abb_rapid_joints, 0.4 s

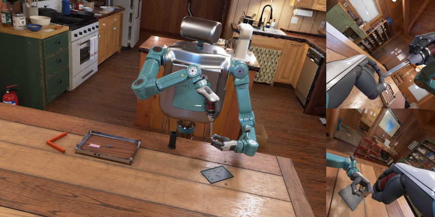R joints 74 7 -60 110 48 -83 39, 426 112 320, 5 17 -98, 65 74 16, 25, tips 15 24 124, 23 65 125, 5 64 125. L joints 12 22 -4 88 117 -69 4, 428 128 195, -33 -94 13, -94 33 1, 0, tips 18 -39 106, 20 -51 108, 6 -45 63. Torso joints 318. Base. Camera 1667 0 911, -89 -9 -44, -16 98 12
T_ROB_R: MoveAbsJ [74.5,6.8,-60.4,110.2,48.3,-83.4,39.4], vmax, fine, tool0;
T_ROB_R: g_MoveTo 25.1;
T_ROB_R: Set_thumb [14.5,24.4,124.5];
T_ROB_R: Set_index [22.8,64.9,125.3];
T_ROB_R: Set_middle [5.5,64.2,125.4];
T_ROB_L: MoveAbsJ [11.6,21.5,-4.4,87.6,117.4,-68.9,3.5], vmax, fine, tool0;
T_ROB_L: g_MoveTo 0.0;
T_ROB_L: Set_thumb [18.5,-39.4,106.1];
T_ROB_L: Set_index [20.5,-51.2,107.6];
T_ROB_L: Set_middle [6.3,-45.2,62.6];
Set_torso [318.2];
Set_base [0.0,0.0,0.0];

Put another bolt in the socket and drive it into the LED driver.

T_ROB_R: MoveAbsJ [74.6,6.8,-60.4,110.2,48.3,-83.5,39.4], vmax, fine, tool0;
T_ROB_R: g_MoveTo 10.1;
T_ROB_R: Set_thumb [17.6,58.5,111.5];
T_ROB_R: Set_index [21.4,48.8,120.1];
T_ROB_R: Set_middle [5.7,49.4,119.4];
T_ROB_L: MoveAbsJ [0.4,16.3,0.3,98.6,115.3,-53.6,-1.5], vmax, fine, tool0;
T_ROB_L: Set_thumb [19.6,-45.3,103.1];
T_ROB_L: Set_index [20.7,-46.4,104.6];
T_ROB_L: Set_middle [6.3,-44.5,62.8];
Set_base [0.0,-0.1,0.0];
